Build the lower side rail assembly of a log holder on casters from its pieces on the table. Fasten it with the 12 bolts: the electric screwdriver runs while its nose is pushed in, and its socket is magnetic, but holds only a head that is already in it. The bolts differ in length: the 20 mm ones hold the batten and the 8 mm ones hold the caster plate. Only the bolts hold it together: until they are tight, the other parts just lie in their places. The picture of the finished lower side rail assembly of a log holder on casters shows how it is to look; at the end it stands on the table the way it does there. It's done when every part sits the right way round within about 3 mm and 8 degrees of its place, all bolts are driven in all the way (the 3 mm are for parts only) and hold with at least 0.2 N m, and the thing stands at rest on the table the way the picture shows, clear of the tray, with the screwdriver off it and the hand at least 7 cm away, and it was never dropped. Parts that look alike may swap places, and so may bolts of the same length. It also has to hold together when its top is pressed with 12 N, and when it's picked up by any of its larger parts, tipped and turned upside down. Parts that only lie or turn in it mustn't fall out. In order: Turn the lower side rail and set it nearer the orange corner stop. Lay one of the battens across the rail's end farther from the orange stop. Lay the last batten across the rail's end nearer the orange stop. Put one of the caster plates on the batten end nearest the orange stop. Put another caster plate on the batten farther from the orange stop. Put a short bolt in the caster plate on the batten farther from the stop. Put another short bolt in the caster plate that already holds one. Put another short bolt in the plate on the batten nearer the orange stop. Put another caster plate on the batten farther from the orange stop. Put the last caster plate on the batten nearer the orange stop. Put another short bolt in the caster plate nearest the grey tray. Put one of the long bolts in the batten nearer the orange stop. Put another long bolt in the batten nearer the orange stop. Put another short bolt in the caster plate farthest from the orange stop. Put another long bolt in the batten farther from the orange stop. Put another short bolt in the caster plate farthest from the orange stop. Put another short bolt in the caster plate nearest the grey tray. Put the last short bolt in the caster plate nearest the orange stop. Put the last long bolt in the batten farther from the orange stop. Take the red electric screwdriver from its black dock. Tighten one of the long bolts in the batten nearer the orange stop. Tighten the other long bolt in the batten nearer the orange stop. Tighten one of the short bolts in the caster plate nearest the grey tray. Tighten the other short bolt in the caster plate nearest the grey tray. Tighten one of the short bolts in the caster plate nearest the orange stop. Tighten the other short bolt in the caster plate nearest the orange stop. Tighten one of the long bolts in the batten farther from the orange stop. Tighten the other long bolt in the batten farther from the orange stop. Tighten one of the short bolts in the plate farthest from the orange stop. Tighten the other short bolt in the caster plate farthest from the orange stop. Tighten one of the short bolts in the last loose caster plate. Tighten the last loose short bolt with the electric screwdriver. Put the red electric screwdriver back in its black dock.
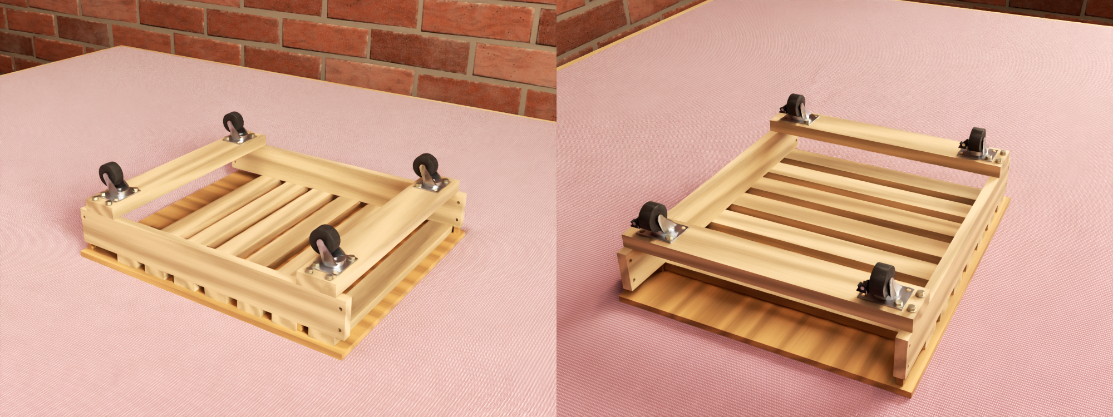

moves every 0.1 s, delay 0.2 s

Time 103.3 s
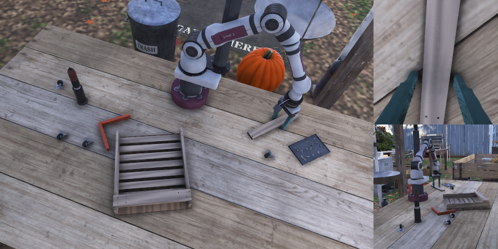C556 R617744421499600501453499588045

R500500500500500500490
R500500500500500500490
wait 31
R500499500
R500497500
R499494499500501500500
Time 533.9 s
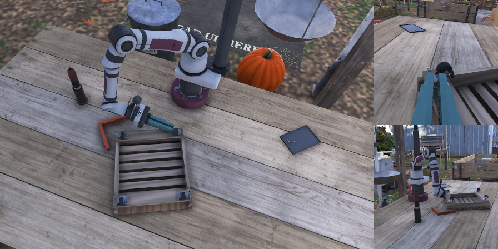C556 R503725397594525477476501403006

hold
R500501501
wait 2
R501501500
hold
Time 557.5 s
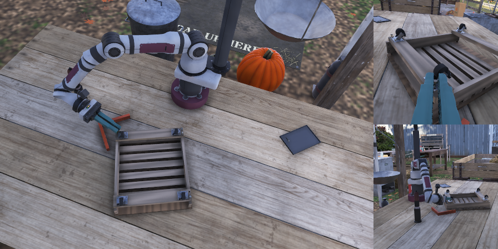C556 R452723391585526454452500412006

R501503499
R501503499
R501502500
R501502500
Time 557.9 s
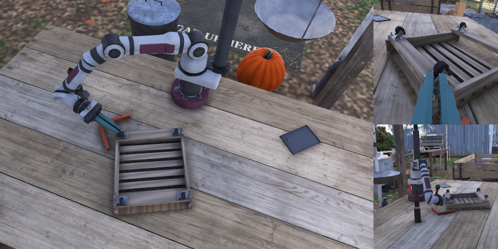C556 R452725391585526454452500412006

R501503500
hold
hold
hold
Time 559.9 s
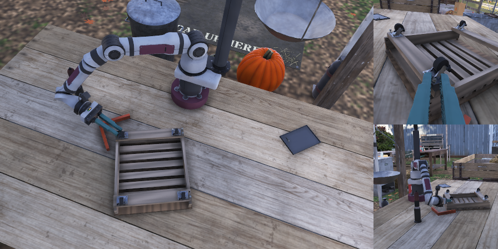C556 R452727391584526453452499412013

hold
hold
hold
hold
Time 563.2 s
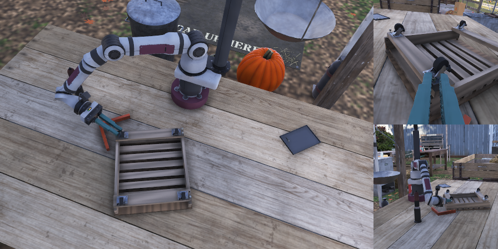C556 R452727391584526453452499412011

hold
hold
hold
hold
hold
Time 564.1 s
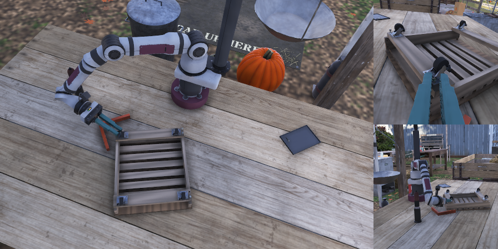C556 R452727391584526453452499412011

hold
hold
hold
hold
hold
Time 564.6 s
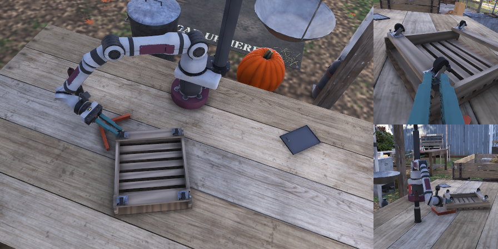C556 R452727391584526453452499412011

hold
hold
hold
hold
hold
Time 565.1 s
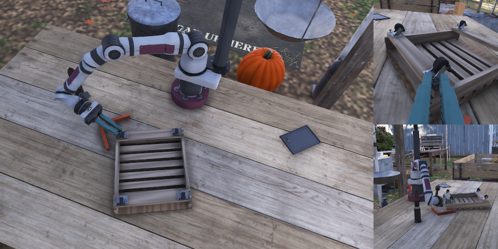C556 R452727391584526453452499412011

hold
hold
hold
hold
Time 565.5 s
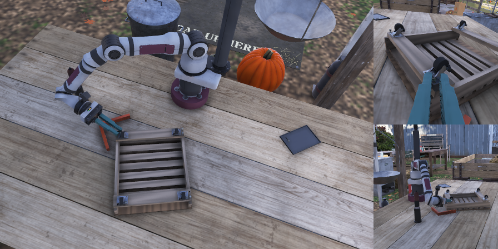C556 R452727391584526453452499412011

hold
hold
hold
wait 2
R500499500
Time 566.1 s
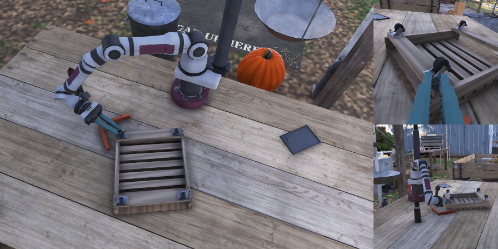C556 R452727391584526453452499412011

R499498501
R497497502
R495495503
R494493503
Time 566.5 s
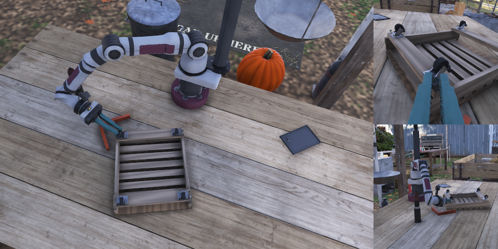C556 R452726391585526453452499412010

R494491503
R495490504500499500500
R497489504499498500500
R501490503498496500500
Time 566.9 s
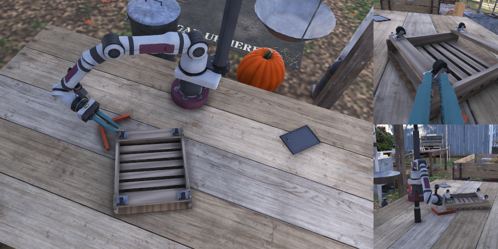C556 R450723392585526453452499412010

R508492502496494500500
R513493502495493500500
R517495501494492501500
R520496501493490501500
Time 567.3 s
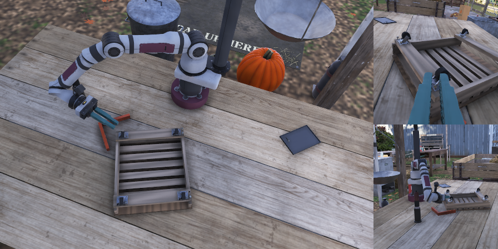C556 R450719394587525457457496410010

R521496501492489501500
R522496502492488501500
R525494503491487500500
R528493503489485500500
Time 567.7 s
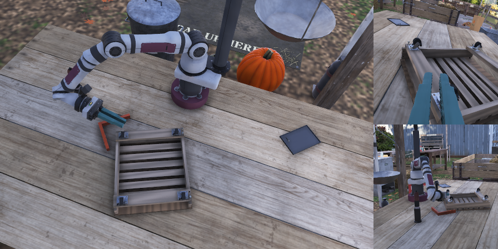C556 R459717395592522467470486406010

R533493503487482500500
R537492503486480499500
R541492504484477498500
R543493505482475498500
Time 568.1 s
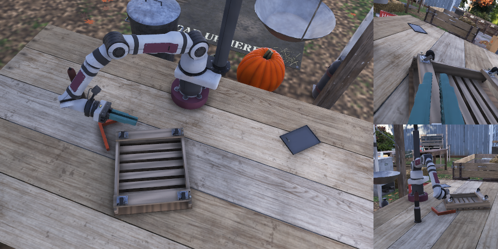C556 R471714396597519485491470405010

R544493506481474496500
R543493505481473494500
R542496504481472493500
R541498504481472492500
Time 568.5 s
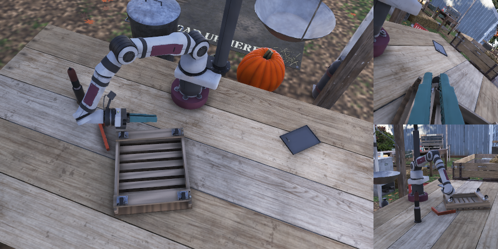C556 R490711399598515516521447418010

R541500504481473490500
R542502503481474489500
R541504503482474489500
R540505503482474488500
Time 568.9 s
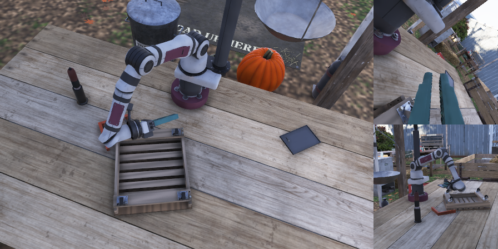C556 R508710401585512551541423451010

R539506503482474488500
R538508502482474488500
R538509501482474487500
R539510500482474486500
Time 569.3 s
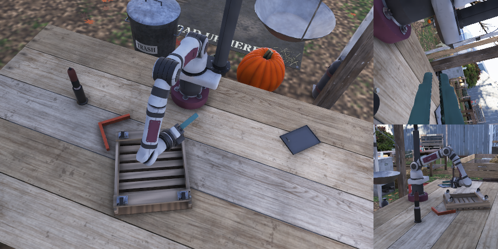C556 R525712403561516578537408490010

R538510499483474486500
R537511498483474487500
R536511498483475486500
R536510497484475486500
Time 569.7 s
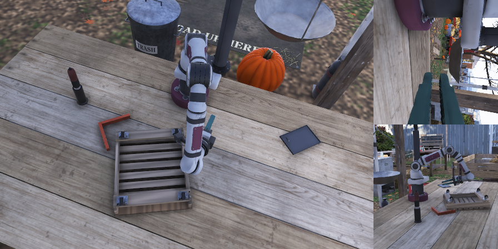C556 R542716404530528591513404525010

R537510496484474486500
R538511496484474485500
R538511497484474485500
R538511497484474485500
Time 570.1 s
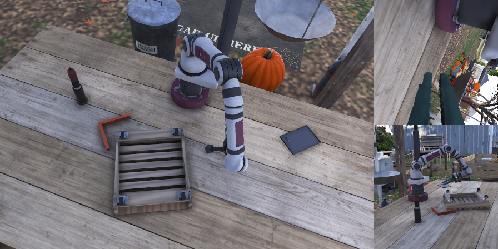C556 R558721404501545589479413545010

R539511496484473485500
R539511494484473486500
R540510493485473486500
R541509493485473486500
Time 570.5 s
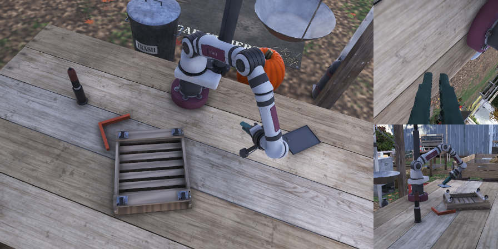C556 R574725403479566572442432545010

R543509493485473486500
R544508493485472485500
R545508494486472486500
R545509494486472486500
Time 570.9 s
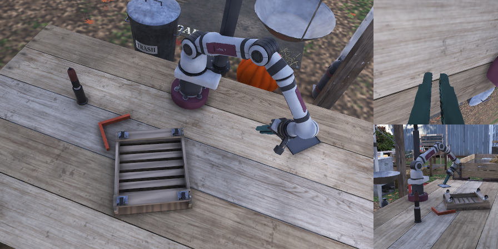C556 R592729401470584546415455526010

R545509494486472487500
R545507494486473487500
R539505495489477489500
R532503496491482491500
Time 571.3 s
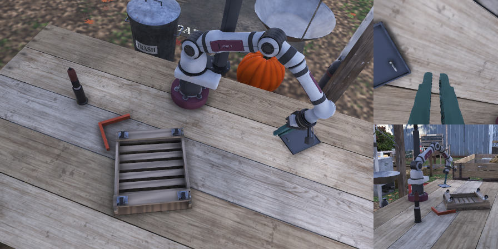C556 R611733399474595516404475493010

R522502497493487493500
R514502498496492495500
R508501499498496497500
hold
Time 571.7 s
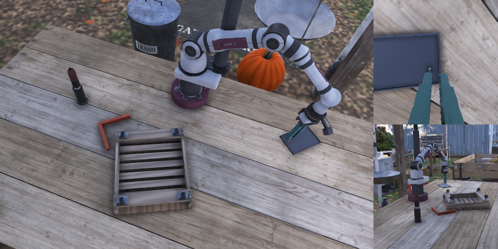C556 R624735398484599497406484468010

hold
R500500500
hold
hold
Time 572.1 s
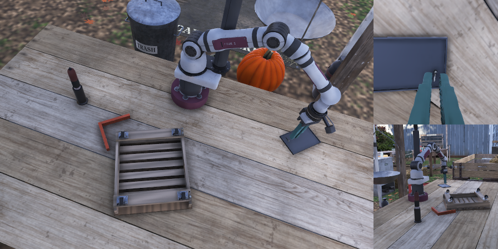C556 R626735398487599495407486465010

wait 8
R500501500
R500503500
R499507499
R498512499501500499500
R498516499501500498500
R498515500
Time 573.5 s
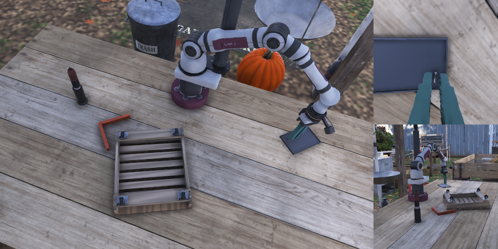C556 R626736398487599495407486465010

R499512500
R499508500
R500505500
R500502500
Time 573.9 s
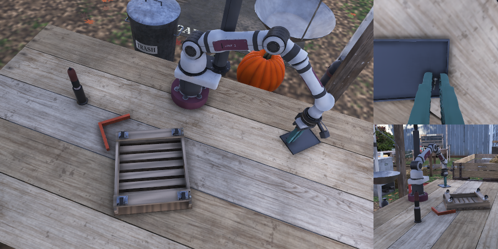C556 R625743398489599495407488465010

hold
hold
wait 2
R500501500501500500490
hold
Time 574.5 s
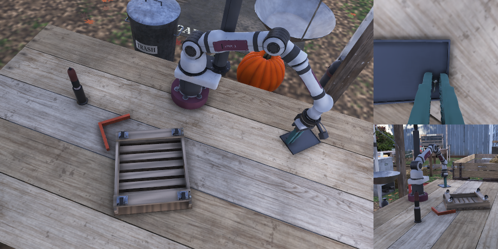C556 R625744398489599495407488465010

hold
hold
hold
hold
R500501500
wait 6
R500500500
R500498500
R500496500
R500494500
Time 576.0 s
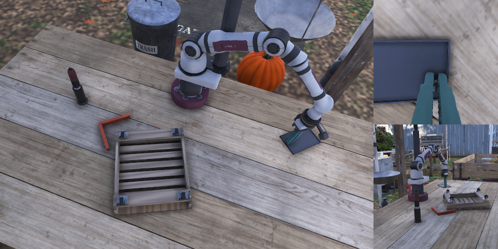C556 R625744398489599496407488465006

R500492500
R500491499
R499492498499501500500
R494495496497503500500
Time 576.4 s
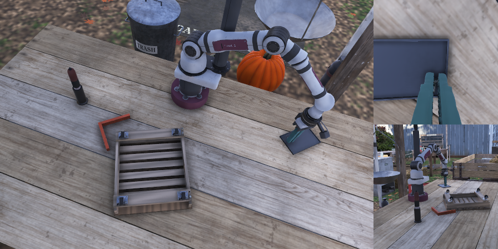C556 R625741398489599496407488465006

R487496493494505500500
R479495487491507500500
R471494481488510501500
R463493476484514502500
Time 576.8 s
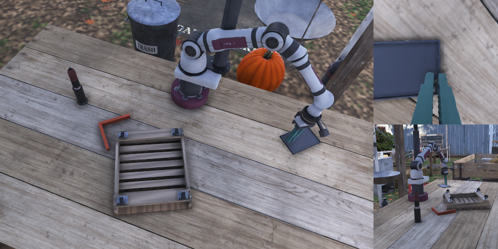C556 R622739396489599492406487470006

R457491473481516502500
R453490472480516503500
R451490473479517504500
R451489473479517505500
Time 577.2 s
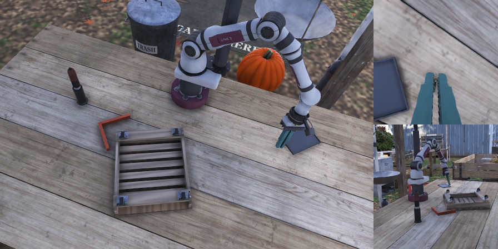C556 R607736385486595473402483492006

R451488472480517505500
R449488471480517506500
R449488471480517508500
R450488471480517509500
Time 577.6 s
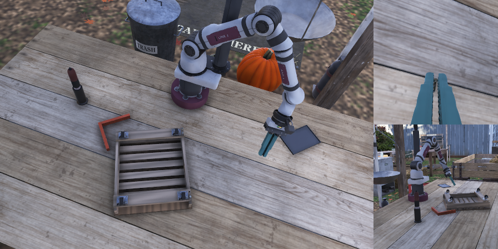C556 R586731373473583452404482521006

R450488472480516509500
R449488473480516510500
R449487474481516510500
R449488475481515511500
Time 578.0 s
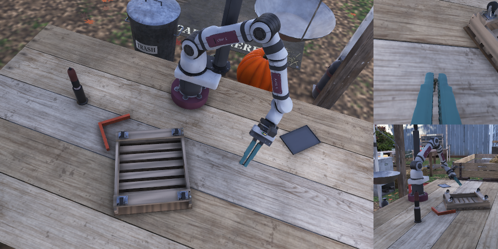C556 R565726360452564440415483549006

R450489476482515512500
R451489477482514512500
R454489478483513512500
R458493481486510511500
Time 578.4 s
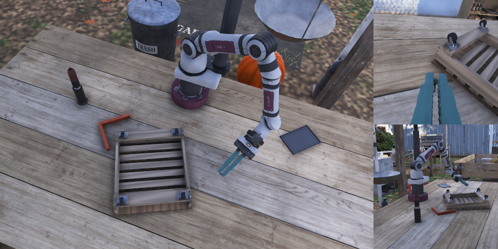C556 R543721348431539440431488571006

R463497484489508509500
R472502487492505506500
R480505491494503504500
R488505495
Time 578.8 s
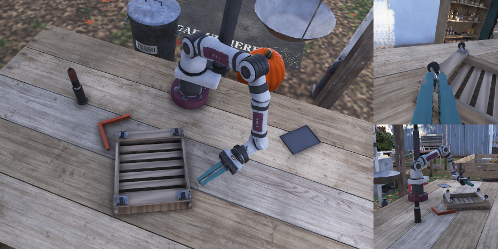C556 R525718339417516446445495583006

R494504497
hold
R499501500
hold
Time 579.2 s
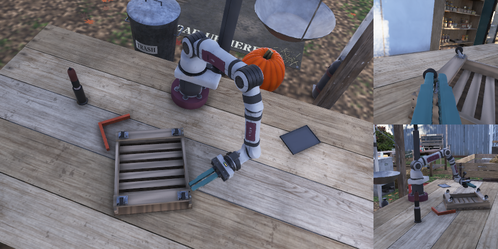C556 R519720336415510448447498585006

R500500500
hold
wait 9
R501502500
R501504499
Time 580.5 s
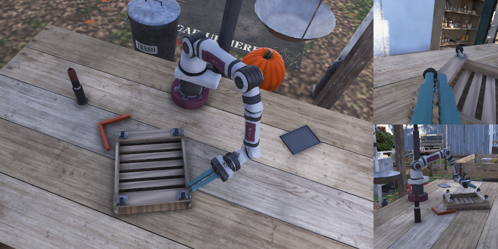C556 R519720336415511448447498585006

R501504499
R500504499
R499503499
R498503499
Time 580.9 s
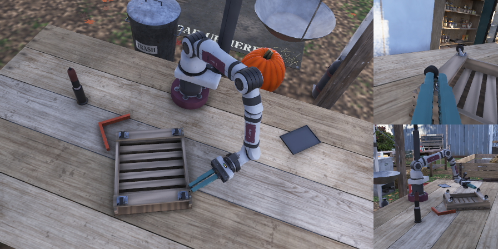C556 R519722336415510448447498585006

R499502499
R499503499
hold
hold
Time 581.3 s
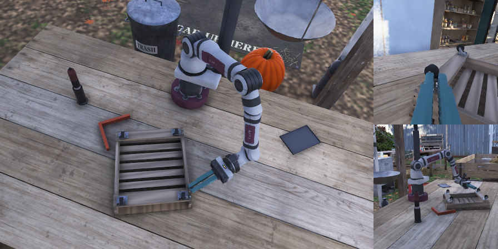C556 R519723335415510448447498585006

hold
hold
hold
hold
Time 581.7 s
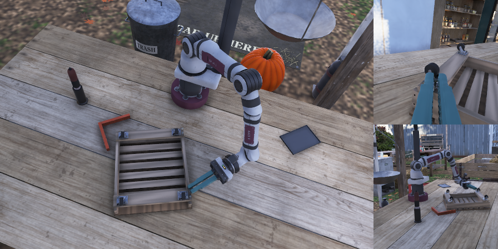C556 R518723335415511448447498585006

R500500500500501500504
R500502500
R500504500
R500505500
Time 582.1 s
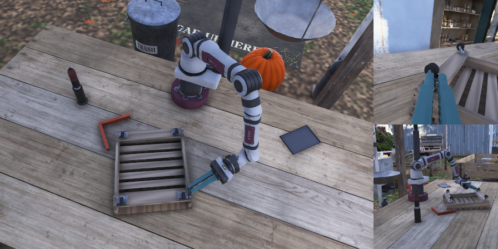C556 R518723335415511449448498586006

R500505500
R500503500
R500501500500499500514
R500500501500500500504
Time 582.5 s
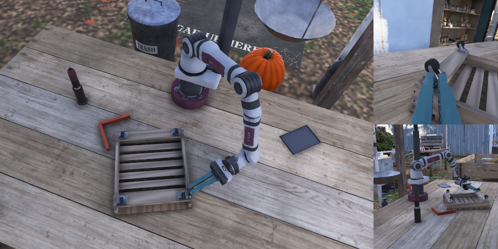C556 R518725335415510449448498586006

R500500500500500500494
hold
R500500500
R500500500500500500496
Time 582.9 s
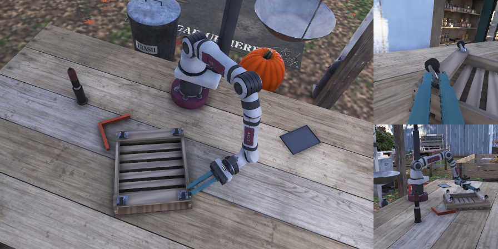C556 R518726335415510448448498585014

hold
hold
hold
hold
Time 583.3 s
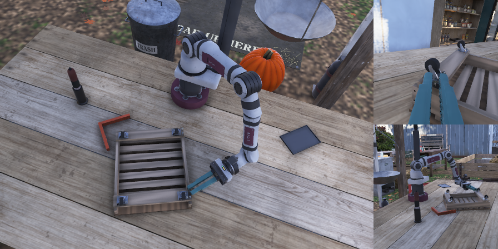C556 R518726335415510448448498585009

hold
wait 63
R501500501
hold
R502498501
